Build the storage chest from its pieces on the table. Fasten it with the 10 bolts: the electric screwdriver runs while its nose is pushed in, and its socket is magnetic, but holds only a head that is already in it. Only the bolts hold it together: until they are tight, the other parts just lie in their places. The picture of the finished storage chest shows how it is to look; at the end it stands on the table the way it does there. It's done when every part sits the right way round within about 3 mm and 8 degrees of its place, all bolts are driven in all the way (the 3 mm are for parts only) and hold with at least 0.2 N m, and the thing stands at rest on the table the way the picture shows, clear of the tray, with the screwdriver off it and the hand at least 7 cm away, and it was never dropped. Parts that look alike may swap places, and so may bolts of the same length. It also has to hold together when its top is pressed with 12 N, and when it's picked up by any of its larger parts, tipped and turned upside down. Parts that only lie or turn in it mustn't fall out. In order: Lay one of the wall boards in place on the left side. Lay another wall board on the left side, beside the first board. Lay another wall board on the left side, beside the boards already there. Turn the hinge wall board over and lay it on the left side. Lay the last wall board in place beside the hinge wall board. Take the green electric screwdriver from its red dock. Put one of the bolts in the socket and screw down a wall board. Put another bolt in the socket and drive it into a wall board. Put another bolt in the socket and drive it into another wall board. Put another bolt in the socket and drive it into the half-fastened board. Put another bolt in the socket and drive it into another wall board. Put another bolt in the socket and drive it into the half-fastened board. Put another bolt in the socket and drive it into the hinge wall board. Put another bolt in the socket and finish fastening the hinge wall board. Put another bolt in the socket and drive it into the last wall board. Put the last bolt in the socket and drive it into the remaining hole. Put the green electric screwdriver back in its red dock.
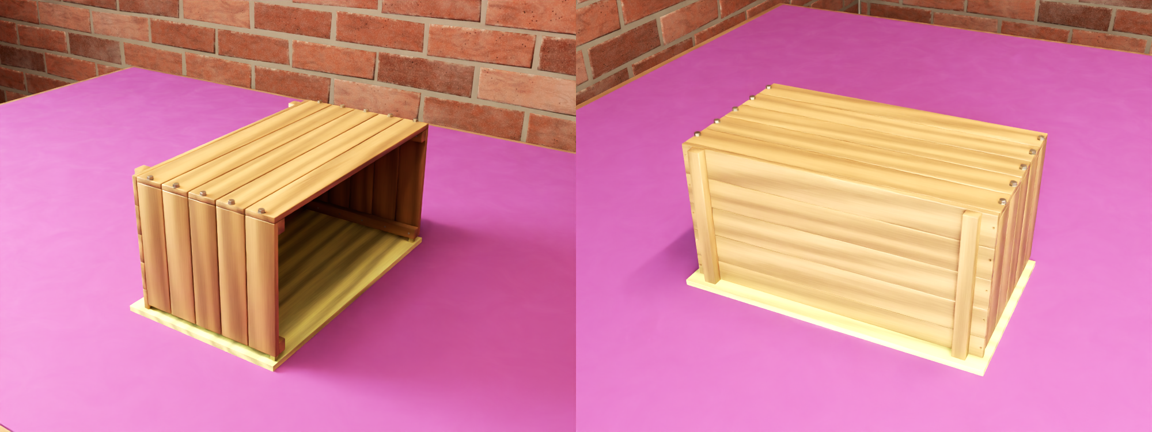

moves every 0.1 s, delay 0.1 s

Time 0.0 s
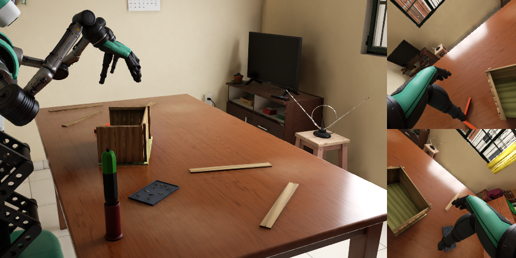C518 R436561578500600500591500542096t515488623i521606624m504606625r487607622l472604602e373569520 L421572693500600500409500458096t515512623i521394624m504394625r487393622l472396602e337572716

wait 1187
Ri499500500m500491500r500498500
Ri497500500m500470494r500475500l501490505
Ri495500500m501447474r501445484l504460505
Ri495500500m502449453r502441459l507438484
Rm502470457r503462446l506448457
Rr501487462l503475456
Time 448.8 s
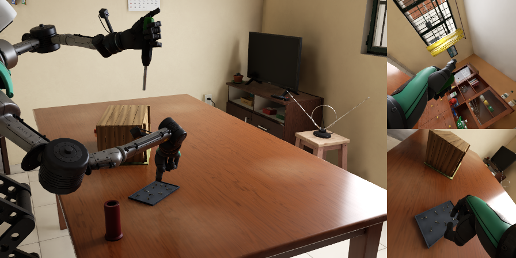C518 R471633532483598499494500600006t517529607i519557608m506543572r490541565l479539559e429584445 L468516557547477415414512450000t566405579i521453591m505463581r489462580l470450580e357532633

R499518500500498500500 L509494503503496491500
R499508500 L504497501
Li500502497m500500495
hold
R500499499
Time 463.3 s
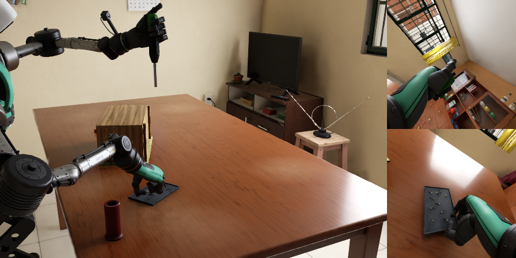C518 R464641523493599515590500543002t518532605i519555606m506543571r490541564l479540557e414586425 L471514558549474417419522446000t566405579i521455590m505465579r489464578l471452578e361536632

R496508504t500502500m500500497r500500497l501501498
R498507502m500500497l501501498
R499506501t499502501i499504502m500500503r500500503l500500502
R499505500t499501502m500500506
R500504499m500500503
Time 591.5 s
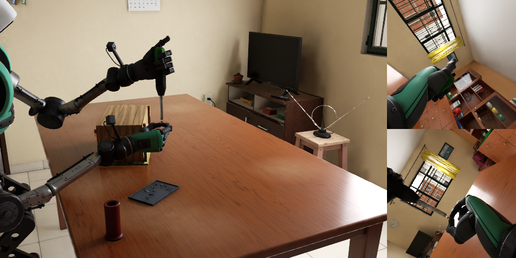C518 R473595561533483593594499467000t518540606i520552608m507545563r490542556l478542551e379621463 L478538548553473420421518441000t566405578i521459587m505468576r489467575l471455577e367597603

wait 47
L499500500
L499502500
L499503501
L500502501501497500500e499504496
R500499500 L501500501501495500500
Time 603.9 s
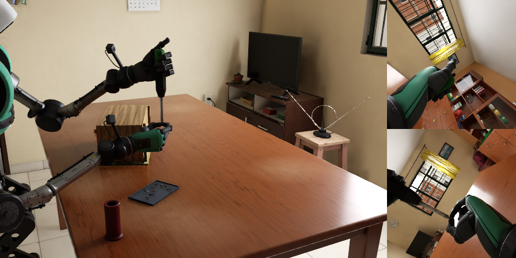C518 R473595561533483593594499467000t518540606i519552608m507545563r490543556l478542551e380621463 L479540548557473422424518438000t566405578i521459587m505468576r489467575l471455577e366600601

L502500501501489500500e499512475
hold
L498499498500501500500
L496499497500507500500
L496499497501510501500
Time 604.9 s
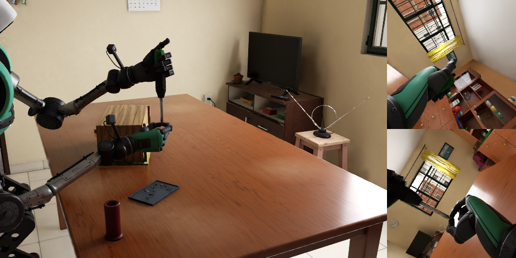C518 R473595560533483593594499466000t518540606i519552608m507545563r490543556l478542551e380621463 L477540547550473418419519444000t566405578i521459587m505468576r489467575l471455577e366597605

L499499499500499500500
L500499498501492500500
L501499499501489500500e499517477
L501499500500491500500
L501500501
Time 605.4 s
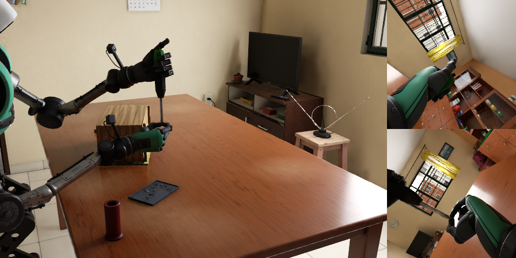C518 R473595561533483593594499467000t518540606i519552608m507545563r490543556l478542551e379621463 L477540548553473419421519442000t566405578i521459587m505468576r489467575l471455577e366598603

L501499502500498501500
L501497502
L500496501
hold
hold
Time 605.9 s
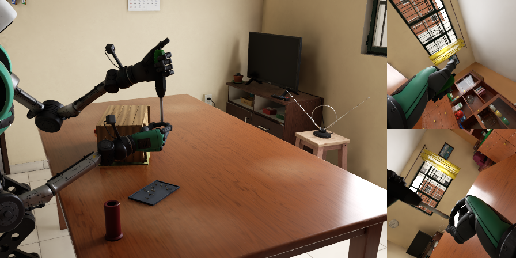C518 R473595561533483593594499467000t518540606i519552608m507545563r490543556l478542551e379621464 L478540549557473422424518438000t566405578i521459587m505468576r489467575l471455577e366600601

Rt502504498
hold
hold
hold
hold
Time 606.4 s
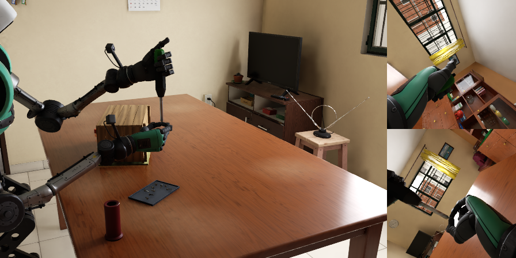C518 R473595561533483593594499467000t518540606i519552608m507545563r490543556l478542551e380621463 L478539548557473422424518438000t566405578i521459587m505468576r489467575l471455577e366600601

hold
L499495499
L500488498
L500478498e510487507
L502469498e514481509
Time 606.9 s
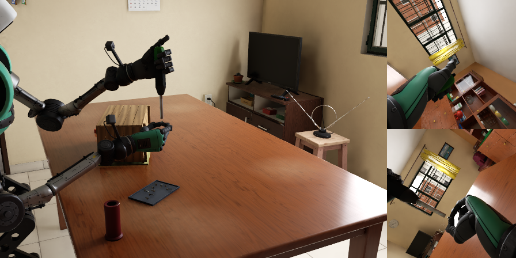C518 R473595561533483593594499467000t518540606i519552608m507545563r490543556l478542551e380621463 L478536548557473422424518438000t566405578i521459587m505468576r489467575l471455577e367599601

R499500500 L501463499e516477510
L499461499e515475511
L498466499e512478510
L498473499e509482507
L499484499e506489504
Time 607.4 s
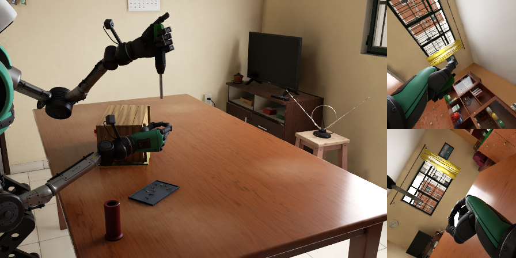C518 R473595561533483593594499467000t518540606i519552608m507545563r490543556l478542551e379621464 L479519548557473422423518438000t566405578i521459587m505468576r489467575l471455577e374588605

L499492499e502494503
hold
hold
hold
Rt500504498
hold
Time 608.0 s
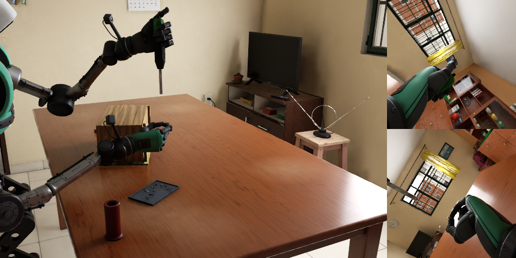C518 R473595561533483593594499467000t518540606i519552608m507545563r490543556l478542551e379621464 L478517547557473422424518438000t566405578i521459587m505468576r489467575l471455577e376586606

hold
hold
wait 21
Rt500504497
hold
hold
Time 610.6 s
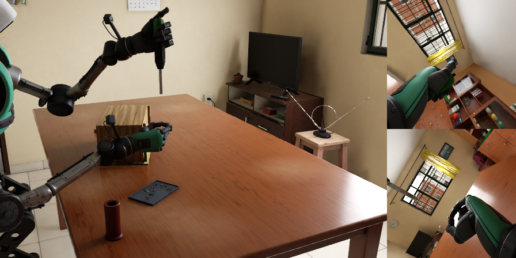C518 R473595561533483593594499467000t518540606i519552608m507545563r490543556l478542551e379621464 L478517547557473422424518438000t566405578i521459587m505468576r489467575l471455577e376586606

hold
hold
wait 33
Rt500504498
L499502500
R499500500501500501500 L499509500500501500500
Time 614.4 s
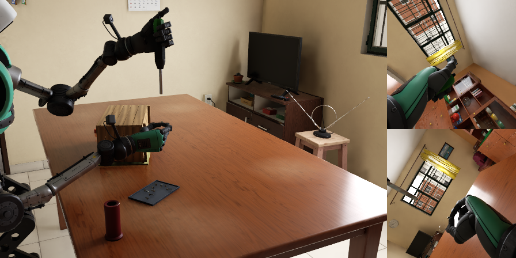C518 R473595561533483593594499467000t518540606i519552608m507545563r490543556l478542551e379621464 L478517547557473422424518438000t566405578i521459587m505468576r489467575l471455577e376586606

R499500500502500502500 L499520501500502501500e491510503
R499499501502500502500t501504498 L499532502500503501500
R499499501502500502500i501495497 L499537503500503501500e483517503
R499499500501500502500 L499534503
R499500499501500502500 L499526502500501500500
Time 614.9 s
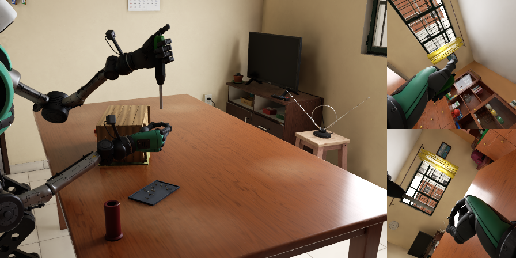C518 R473595561534482592594503467000t518540606i520552608m507545563r490543556l478542551e379621464 L478531549554473420421517441000t566405578i521459587m505468576r489467575l471455577e370592606

L499519500
L500511499
L500504499
R500499500
hold
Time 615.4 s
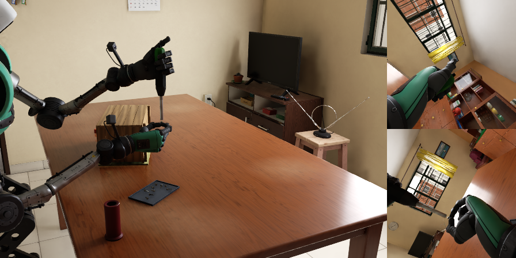C518 R473595561534482592594505467000t518540606i520552608m507545563r490543556l478542551e379621464 L478538549554472420421517441000t566405578i521459587m505468576r489467575l471455577e366598603

hold
R499499500
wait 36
Rt501504498
hold
hold
hold
hold
hold
hold
hold
L499499500
L499501500501501500500
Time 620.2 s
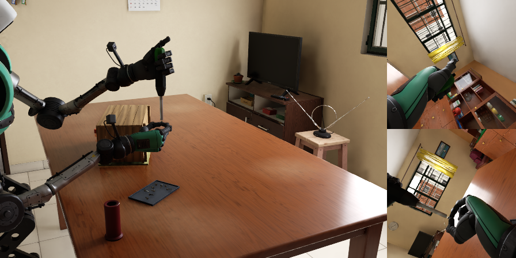C518 R473595561534482592594505467000t518540606i520552608m507545563r490543556l478542551e379621464 L478538549554472420421517441000t566405578i521459587m505468576r489467575l471455577e366598603

L500504501501500500500
L501503501501496500500
L502500501501492500500
L502498501500490500500e501512477
L502498500500490500500
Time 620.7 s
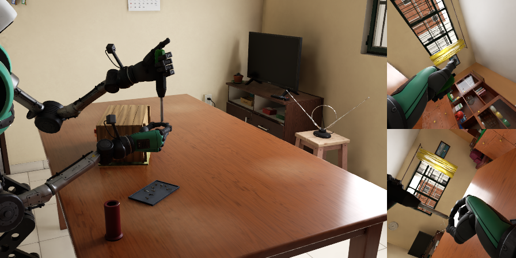C518 R473595561534482592594505467000t518540606i520552608m507545563r490543556l478542551e379621464 L479540550559473424425517436000t566405578i521459587m505468576r489467575l471455577e366600600

L499498499500497501500
L497499498501506501500
L496499498501510500500
L496500498500511500500
L497499498500511500500
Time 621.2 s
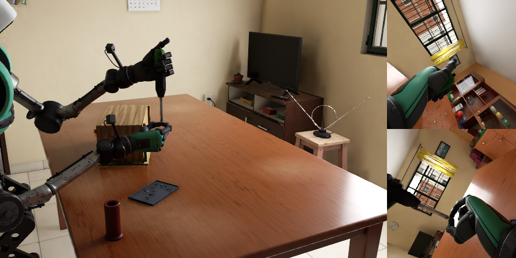C518 R473595561534482592594505467000t518540606i520552608m507545563r490543556l478542551e379621464 L478540549556473422423517439000t566405578i521459587m505468576r489467575l471455577e366600600

L498499498501511500500r500500496
L499499499501511501500
L499499501501510501500
L499499501500503500500m500499495
L500499500501494499500
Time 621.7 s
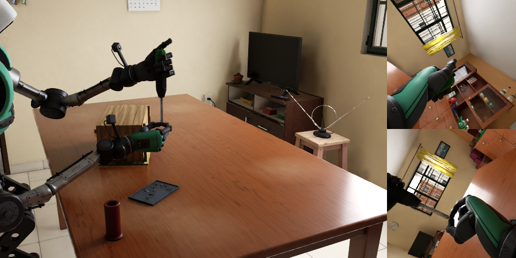C518 R473595561534482592594505467000t518540606i520552608m507545563r490543556l478542551e379621464 L477540548541473413413516453000t566405578i521459586m505469576r489467575l471455577e366591612

L500499498501490500500
L500498498501490500500i500501497l500501499
L500498500500493500500m500499495
L500498502
L500498501i500501497l500501498
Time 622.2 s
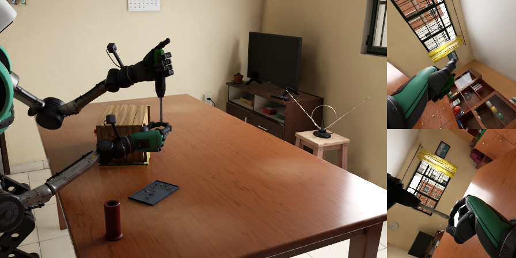C518 R473595561534482592594505467000t518540606i520552608m507545563r490543556l478542551e379621464 L478540548553473420420517442000t566405578i521459586m505469575r489468575l471456577e366598604

L500497501
L499496500m500499495
hold
L499498499r500500496
L499499499501500500500e500498503
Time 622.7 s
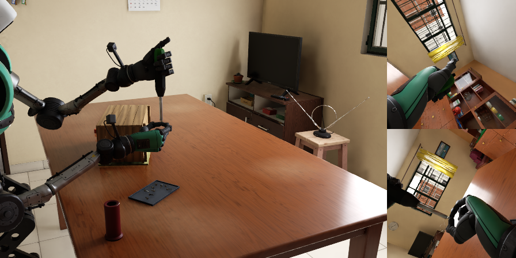C518 R473595561534482592594505467000t518540606i520552608m507545563r490543556l478542551e379621464 L478539549553472420420516442000t566405578i521459586m505469575r489468574l471456576e366598603

Li500501497
Lm500499494
hold
hold
L500499500i500501497
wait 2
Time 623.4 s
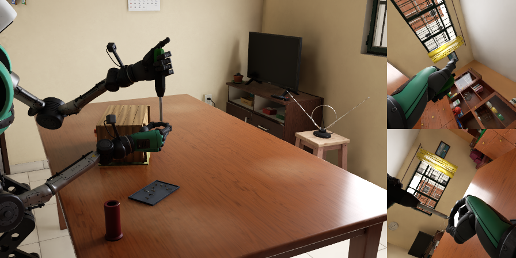C518 R473595561534482592594505467000t518540606i520552608m507545563r490543556l478542551e379621464 L478539549553473420420517442000t566405578i521460586m505469575r489468574l471456576e366598604

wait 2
R500500500499500500500 L499496499
R500504499495501502500 L500490500
R500508499491502505500e514497487 L500483502501499500500
R501512499487503508500e516496488 L500475506501495500500e508492502
R501515500485503509500 L498469509501490500500e510494496
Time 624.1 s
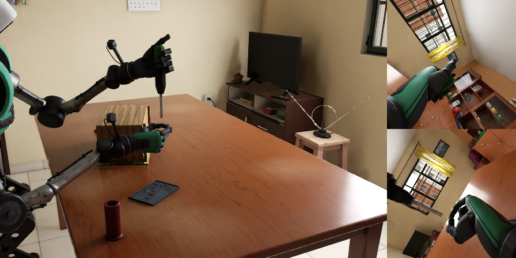C518 R473597561536489593593506465000t518540606i520552608m507545563r490543556l478542551e382620461 L478536549553473420421517441000t566405578i521460586m505469575r489468574l471456576e367596605

R501515499484503510500 L496466512501486500500
R501516499484503510500 L495467515500484501500e510498488
R501515500484503510500 L494468517500483501500e511493493
R500514501484503509500 L495471517500484500500e511486502
R501515502483504509500 L497477513501487500500e509483509
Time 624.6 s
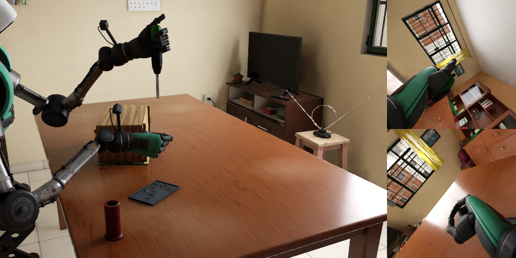C518 R474607560540520589590511457000t518540606i520552608m507545563r490543556l478542551e392617458 L477520557571473435436517425000t566405578i521460586m505469574r489468574l471456576e372594601

R502516502483504509500 L499484509501492500500e507484510
R502515502484503510500 L499492504500496500500e503491507
R501514502484503510500
R501514501484503510500 L499498499
R501515500484504510500e513495519
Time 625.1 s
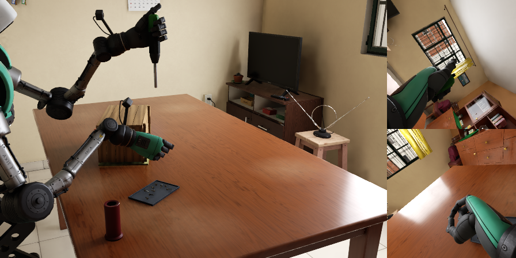C518 R475616561539551576585512448000t518540606i520552608m507545563r490543556l478542551e398616465 L477514561579472445447517417000t566405578i521460586m505469574r489468574l471456576e375588604

R501516501484504509500e517492518
R501516503484503509500
R502515503484503510500e520487519
R501515503484504510500e523484518
R502515502484504509500t501505498i500496498e522483519
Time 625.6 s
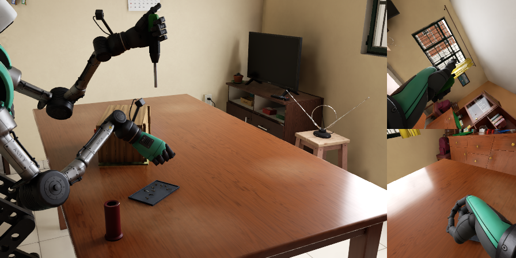C518 R475626561532577556580510440000t518540606i520552608m507545563r490543556l478542551e406612474 L477513562578472445447517417000t566405578i521460586m505469574r489468574l471456576e375588604

R502517502484503509500
R503516503484503510500
R503517504484503510500
R503518503484504509500
R502519502486503508500
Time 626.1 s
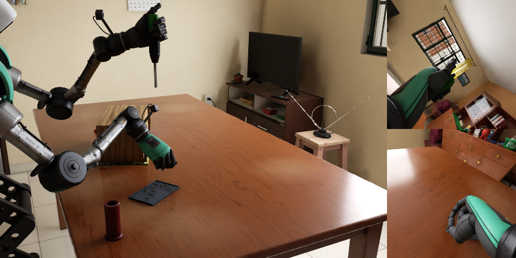C518 R477635561520593529574505433000t518540606i519552608m507545563r490543556l478542551e413604487 L477513561578472445447517417000t566405578i521460586m505469574r489468574l471456576e375588604

R502520500490502506500
R501520499494501504500
R500516498
R499511498
R500506499
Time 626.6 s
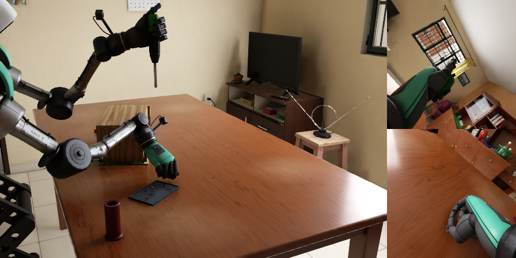C518 R477645561511598513572501430000t518540606i519552608m507545563r490543556l478542551e414600496 L477513562578472445447517417000t566405578i521460586m505469574r489468574l471456576e375588604

hold
R500501500t501503498i500497498m500500501l501500501
Rr500499501
Rm500500502
Rr500499501l500499501
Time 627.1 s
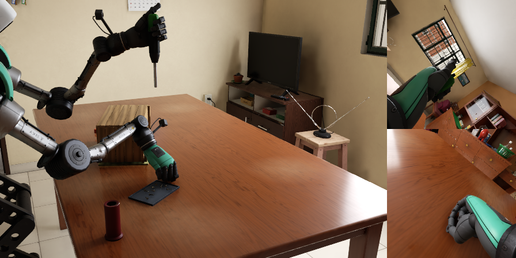C518 R477647561512598513572501430000t518540606i519552608m507545563r490543556l478542551e413600496 L476513561578472444447517417000t566405578i521460586m505469574r489468574l471456576e375588604

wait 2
Rt500502499i500499499
Rt500499500i500501500l500501500
hold
Rt500498500i500502500
Rt500497500
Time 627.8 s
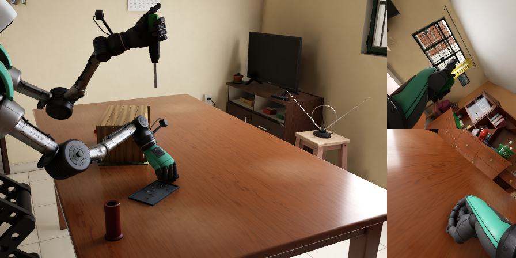C518 R477647561512598513572501430000t518539606i519553607m507545565r490542558l478541552e413601496 L477513562578472444447517417000t566405578i521460586m505469574r489468574l471456576e375588604

Rt500496501i499504500
Rt500495501i499505500
Rt500495501
Ri500501500
hold
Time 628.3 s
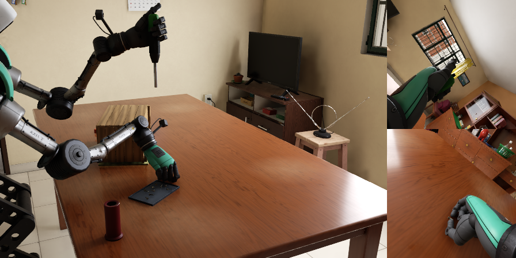C518 R477647561512598513572501430002t518534606i518558607m507545565r490542558l478541552e413600496 L477513562578472444447517417000t566405578i521460586m505469574r489468574l471456576e375588604

hold
hold
hold
hold
hold
hold
Rt501500500
hold
hold
hold
hold
Rt499501500
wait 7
R499494499
R499487499t499500501i500500501m500499502r500499502l501499502
R495479495499498500500t500501500i500499500m499499509r500498508l501498507e506500490 L499499500501500501500
R490473489499494500500t500504499i500497499m500499507r500499506l501498505
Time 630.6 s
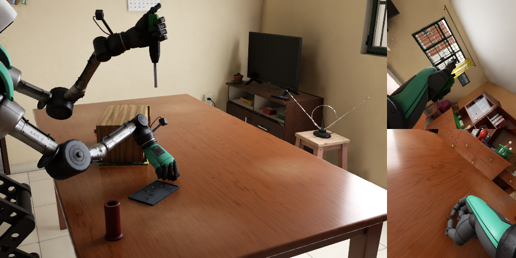C518 R477645560512598513572501430002t518534606i519558607m507545565r490542558l478541553e414600495 L477513562578472444447517417000t566405578i521460586m505469574r489468574l471456576e375588604

R490482488499493500500t500502500i500501500m500499504r500499505l500499504
R494500493i500501500m500500502r500500502l500500502
R497509498m500500502r500500502
R498507500
R499501500
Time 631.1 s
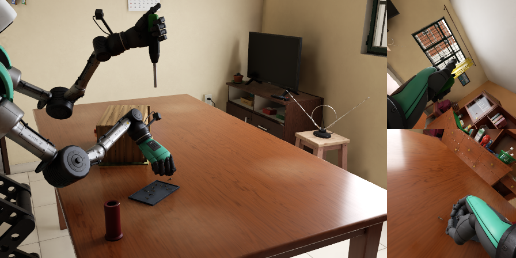C518 R474640557511599513576500435000t518537606i519558608m506543573r490540565l479539559e415603489 L476513561579473444447517417000t566405578i521460586m505469574r489468574l471456576e375588604

hold
hold
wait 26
R500500501
R502504505500501500500
R504508508500503500500
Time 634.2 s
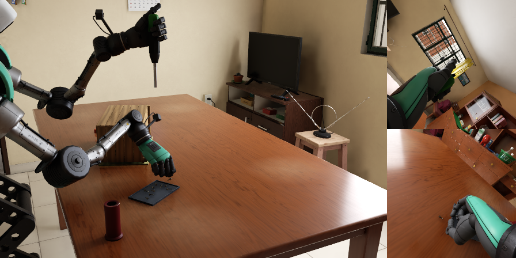C518 R474641557511599513576500435000t518536606i519558608m507543574r490540566l479539559e415603489 L476513562579473444447517417000t566405578i521460586m505469574r489468574l471456576e375588604

R505510508500504500500
R503509507500503499500
R501508504500502499500
R500507502
R500506500
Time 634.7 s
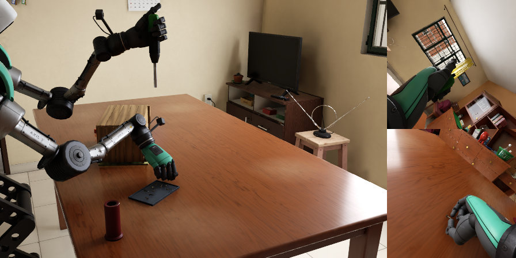C518 R476646560512599512573500432000t518536606i519558608m507543574r490540566l479539559e414601495 L477513562579473444447517417000t566405578i521460586m505469574r489468574l471456576e375588604

R500505500
hold
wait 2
Rt500499501i500500501
hold
L500499500
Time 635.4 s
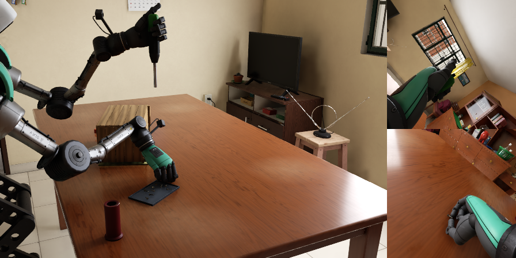C518 R476647561512599512573500432000t518537606i519558607m507543574r490540566l479539559e413601495 L476513562579473444447517417000t566405578i521460586m505469574r489468574l471456576e375588604

Rt500499501
hold
Ri499500500
hold
Rt500498501
